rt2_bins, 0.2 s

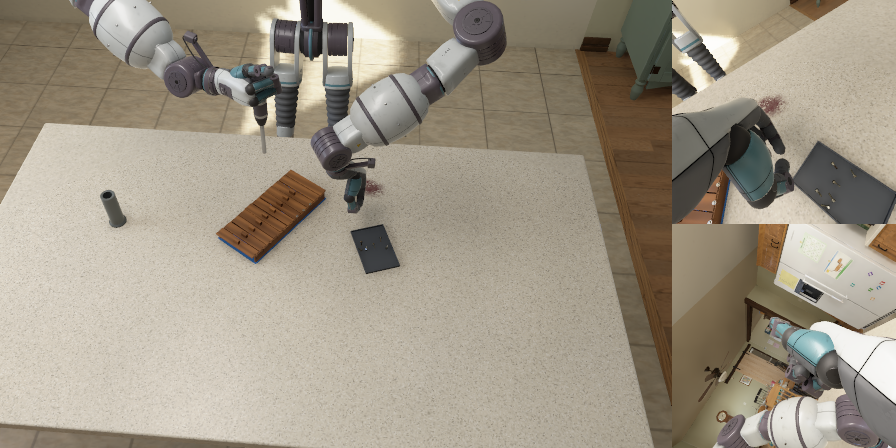R 601 27 514, -35 93 13, 93 36 0, 0, tips 86 116 98, 32 47 83, 7 43 73. L 596 190 65, 39 13 -91, 92 -17 36, 1, tips 24 -43 133, 27 -74 135, 9 -54 93. Base. Camera 1721 210 1376, -63 -4 -77, -8 100 1

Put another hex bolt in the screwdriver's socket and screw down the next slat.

0 128 128 128 128 128 128 255 128 128 128 128 128 128 128 128 128 132 131 128 123 130 157 253 128 128 128 128 128 128 128 128 128 128 128 128
